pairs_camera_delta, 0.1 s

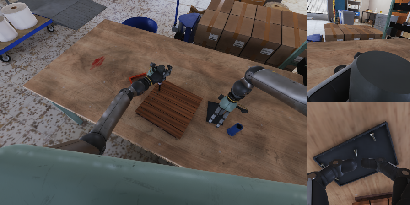R 398 61 821, -3 55 83, -61 65 -45, 5, tips 0 -12 129, 23 103 129, 0 11 131, -23 102 129. L 87 -213 800, 74 -59 33, 68 61 -41, 0, tips 0 2 139, 23 31 53, 0 17 78, -23 34 48. Base. Camera 767, 0 -52 -86

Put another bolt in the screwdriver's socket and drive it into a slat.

R: grip=+1 thumb thumb_x=+0 thumb_y=-1 thumb_z=+0 index index_x=+0 index_y=+0 index_z=+0 middle middle_x=+0 middle_y=+1 middle_z=+0 ring ring_x=+0 ring_y=+0 ring_z=+0 | L: position x=+0 y=+3 z=+4 rotation rx=+0.5 ry=+0.5 rz=-0.2 thumb thumb_x=+0 thumb_y=-9 thumb_z=-3 index index_x=-2 index_y=-41 index_z=-33 middle middle_x=+2 middle_y=-29 middle_z=-57 ring ring_x=+2 ring_y=-46 ring_z=-29 | base forward=+0 left=+0 turn_left=+0.0
